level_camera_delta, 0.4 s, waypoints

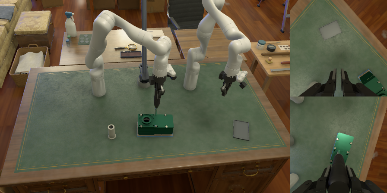R 97 1044 1067, -1 100 0, 30 0 -96, 36. L 481 1058 1098, 0 100 0, -61 0 -79, 10. Camera 1349, 2 71 70, 100 -2 0

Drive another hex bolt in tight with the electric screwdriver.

R498502439501500499464
